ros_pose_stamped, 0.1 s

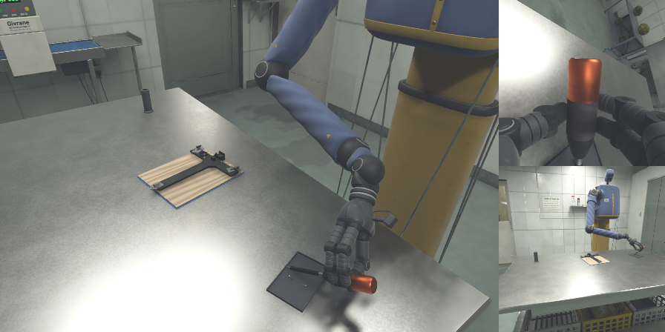R 619 250 72, 69 46 -56, 68 -15 71, 27, tips 0 -26 176, 15 24 178, -15 24 178. Base. Camera 1064 524 669, -48 -69 -54, -82 57 0
pose: {position: {x: 0.6187, y: 0.2497, z: 0.0722}, orientation: {x: 0.607, y: 0.642, z: 0.456, w: 0.106}}
gripper: {position: 0.0272}
thumb: {thumb_x: 0.0000, thumb_y: -0.0257, thumb_z: 0.1763}
index: {index_x: 0.0152, index_y: 0.0239, index_z: 0.1778}
middle: {middle_x: -0.0152, middle_y: 0.0242, middle_z: 0.1775}
base: {forward: 0.0000, left: 0.0000, turn_left: 0.000}

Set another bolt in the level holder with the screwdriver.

pose: {position: {x: 0.6003, y: 0.2409, z: 0.0734}, orientation: {x: 0.564, y: 0.680, z: 0.462, w: 0.076}}
gripper: {position: 0.0125}
thumb: {thumb_x: 0.0000, thumb_y: -0.0055, thumb_z: 0.1682}
index: {index_x: 0.0152, index_y: 0.0081, index_z: 0.1728}
middle: {middle_x: -0.0152, middle_y: 0.0087, middle_z: 0.1720}
